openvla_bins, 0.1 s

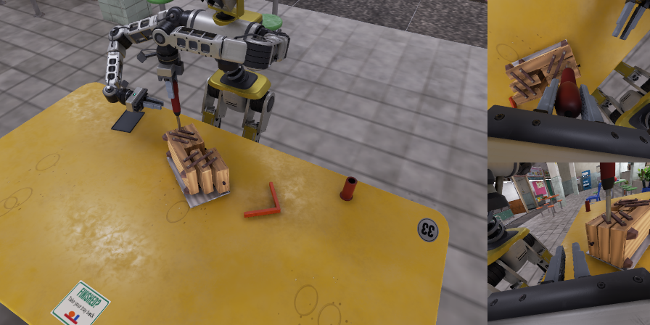R -348 -237 1381, 97 24 -7, -22 71 -66, 14. L -248 -250 1174, -3 69 72, 14 -72 68, 34. Base. Camera 1008, 0 -68 -73

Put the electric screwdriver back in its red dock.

128 128 128 128 128 128 32 129 125 124 128 128 128 1 128 128 128
